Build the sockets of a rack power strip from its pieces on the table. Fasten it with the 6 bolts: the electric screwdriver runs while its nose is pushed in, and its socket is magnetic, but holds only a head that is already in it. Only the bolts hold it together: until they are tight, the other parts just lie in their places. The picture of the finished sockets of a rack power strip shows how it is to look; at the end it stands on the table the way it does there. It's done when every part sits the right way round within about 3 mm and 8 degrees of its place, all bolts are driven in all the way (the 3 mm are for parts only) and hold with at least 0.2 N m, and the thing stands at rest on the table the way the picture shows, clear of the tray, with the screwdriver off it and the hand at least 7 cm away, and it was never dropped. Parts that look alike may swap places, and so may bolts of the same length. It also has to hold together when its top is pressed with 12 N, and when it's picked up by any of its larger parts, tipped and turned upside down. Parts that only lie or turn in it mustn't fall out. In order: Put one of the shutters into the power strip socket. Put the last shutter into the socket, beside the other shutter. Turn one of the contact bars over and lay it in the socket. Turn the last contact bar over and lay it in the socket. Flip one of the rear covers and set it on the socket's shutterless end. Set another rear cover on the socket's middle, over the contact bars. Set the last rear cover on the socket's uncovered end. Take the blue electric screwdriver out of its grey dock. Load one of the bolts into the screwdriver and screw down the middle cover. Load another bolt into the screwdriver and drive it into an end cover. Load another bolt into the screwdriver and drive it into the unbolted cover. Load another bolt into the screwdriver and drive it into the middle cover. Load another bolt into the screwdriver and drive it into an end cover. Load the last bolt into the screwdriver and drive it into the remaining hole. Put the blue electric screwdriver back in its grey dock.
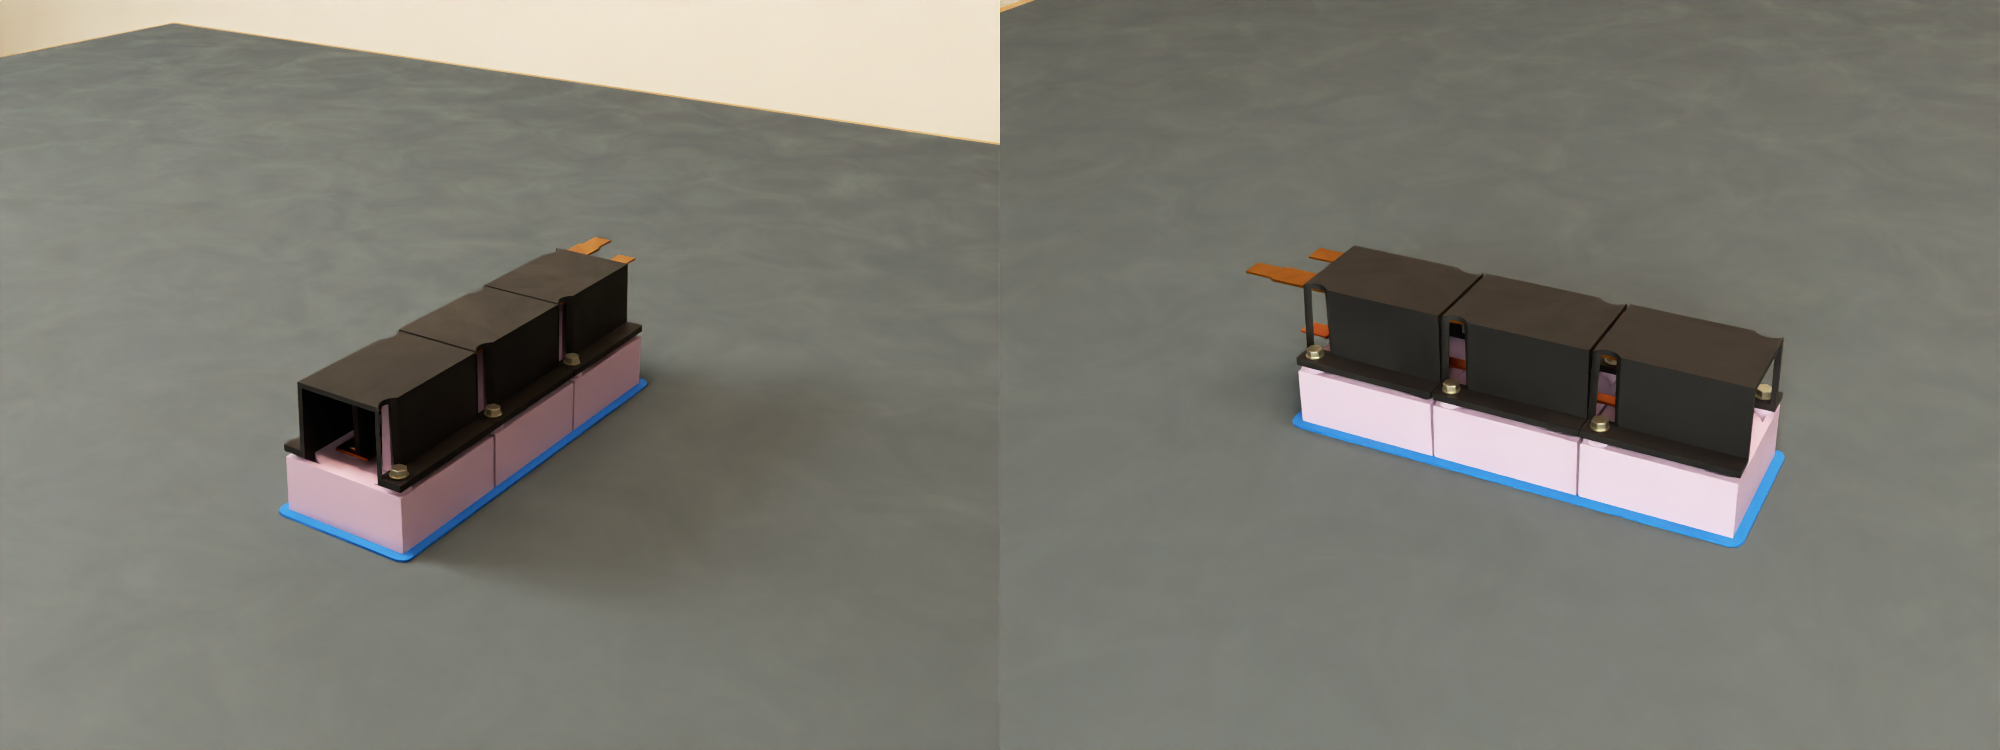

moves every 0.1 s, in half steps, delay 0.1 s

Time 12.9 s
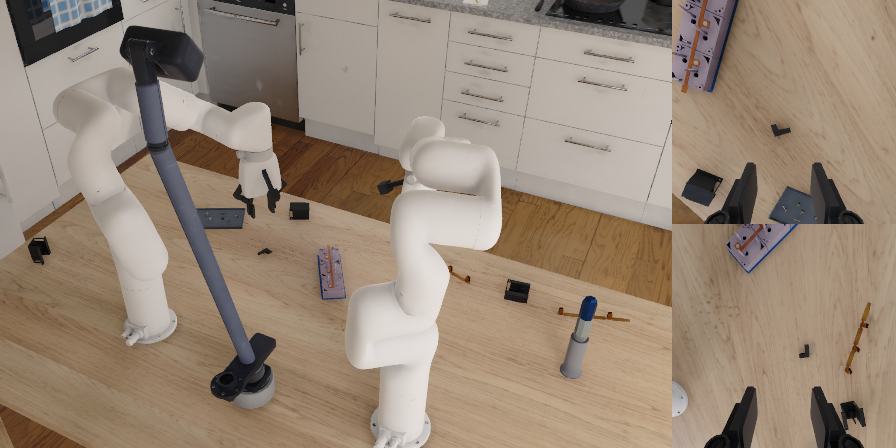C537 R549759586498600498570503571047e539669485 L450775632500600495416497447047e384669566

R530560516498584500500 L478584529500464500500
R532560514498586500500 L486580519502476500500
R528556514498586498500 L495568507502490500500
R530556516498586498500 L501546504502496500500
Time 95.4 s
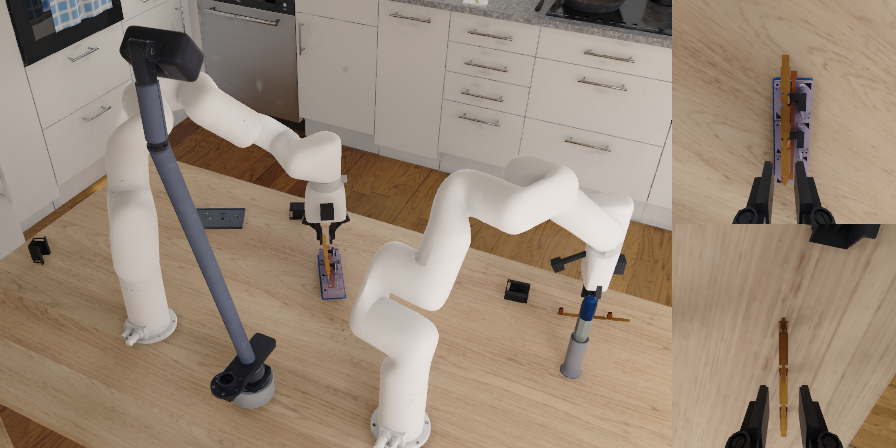C537 R654795573500600500514500599026e570689526 L493779612499600500600501510018e407672572

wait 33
R504500499
R516500497e504508507
R534500495
R556502492
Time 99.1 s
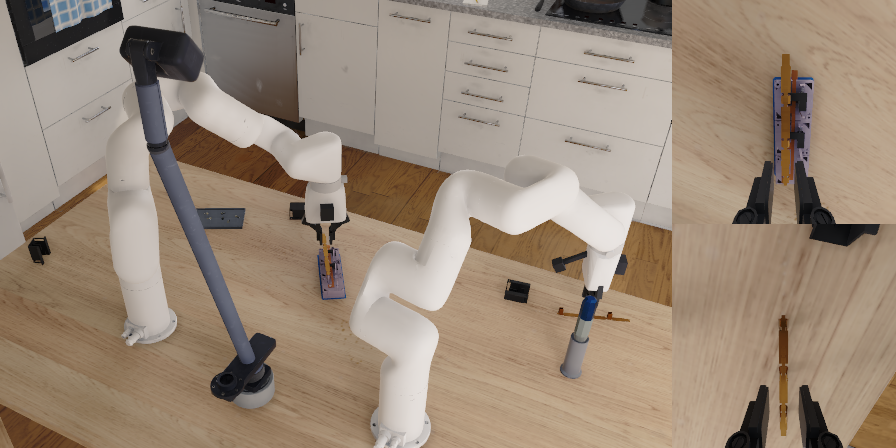C537 R656795572500600500514500599026e571691527 L493779612499600500600501510018e407672572

R565502490
R551502491
R533500499
hold
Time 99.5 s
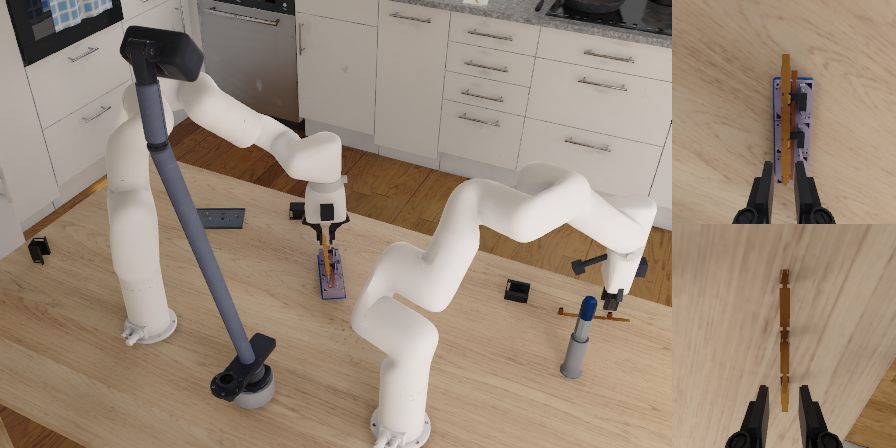C537 R667795571500600500514500599026e578697528 L493779612499600500600501510018e407672572

hold
R500500500
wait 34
R500504500
R500512500
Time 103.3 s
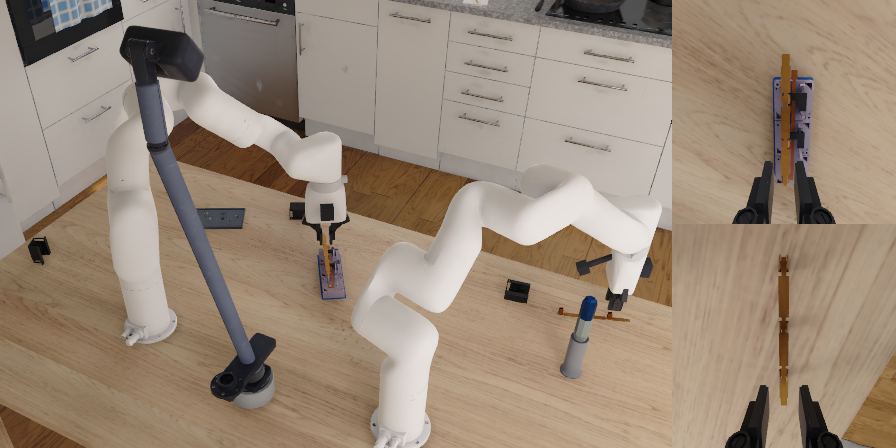C537 R668795570500600500514500599026e578697528 L493779612499600500600501510018e407672572

R500528498
R500544498
R500546500
R500538502502500498500
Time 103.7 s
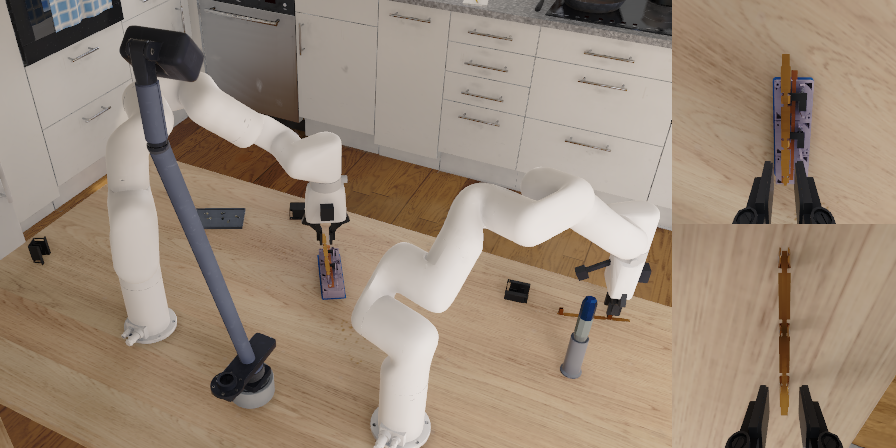C537 R668802570499600500514501599026e580700529 L493779612499600500600501510018e407672572

R502524500
R502514498
R500506498
R500502500
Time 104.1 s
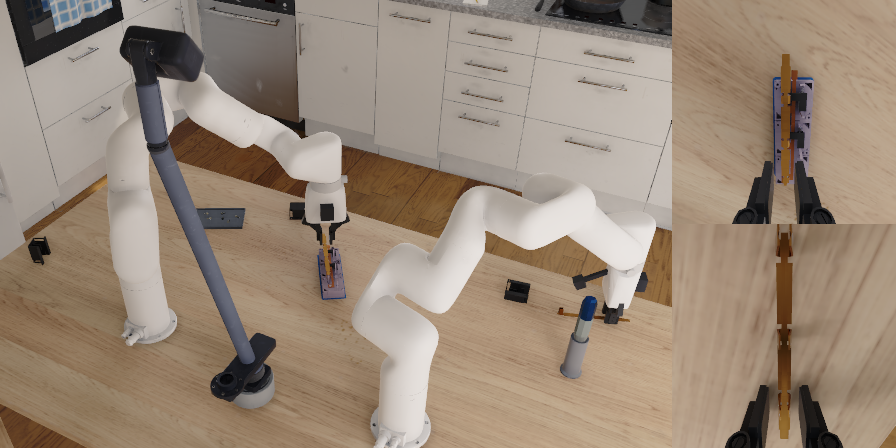C537 R668807570500600500514500599026e580701529 L493779612499600500600501510018e407672572

R500502500500500500474
hold
hold
hold
hold
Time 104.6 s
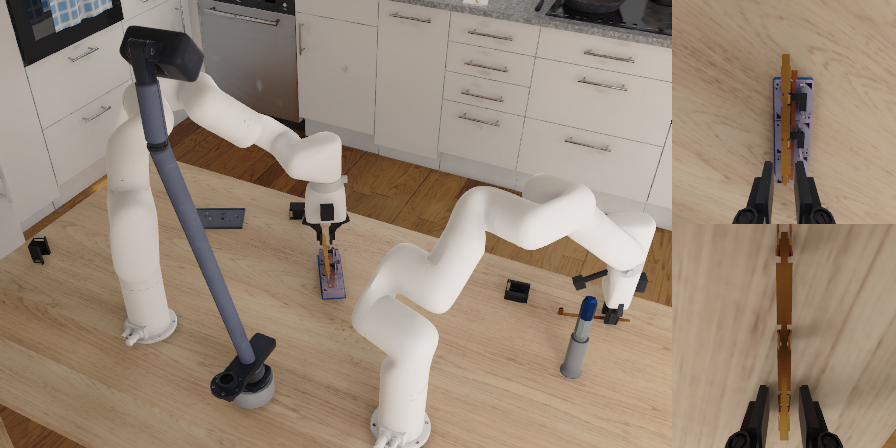C537 R668807570500600500514500599021e580701529 L493779612499600500600501510018e407672572

hold
hold
hold
hold
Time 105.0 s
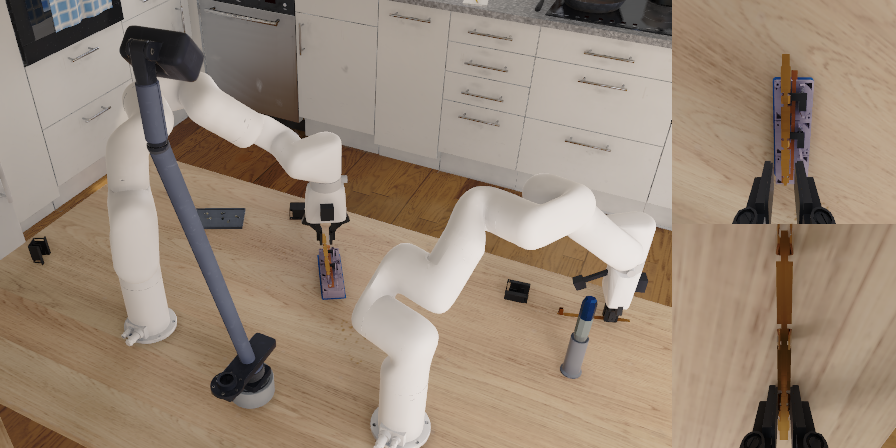C537 R669807570501600500514500599010e580701529 L493779612499600500600501510018e407672572

hold
hold
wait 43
R500498500 L504498501500498498508
R500490500 L513494501496494493500
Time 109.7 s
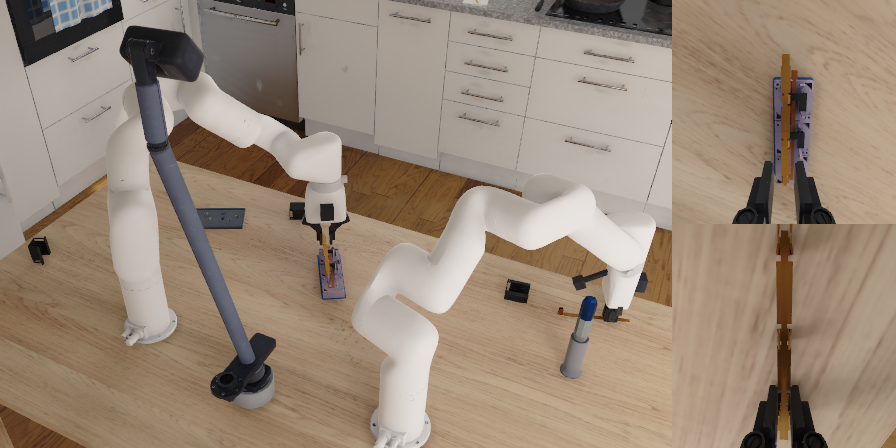C537 R668807570500600500514500599010e580701529 L494779612500600500599500510018e407672572

R500474500 L528488504491488486500
R502454502 L546480506484482475500
R499444504500500502500 L563472507478476466500
R488442509504500507500 L573464506473470459500
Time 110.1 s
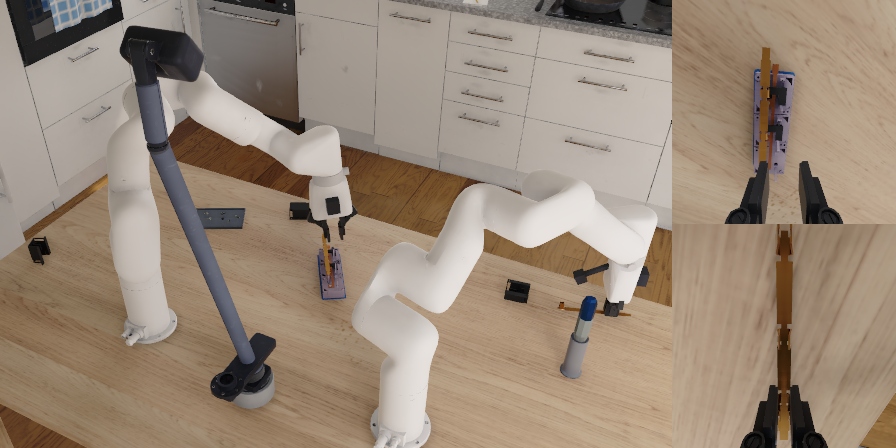C537 R668799571500600500514500599010e579698528 L503776613516598491596486523026e408672573

R470448515507502515500 L579458507468468458500
R451460521511506522500e492486492 L581458507464468457500
R429472532513508530500 L585458506458468458500
R416480539516508537500 L583456506456470458500
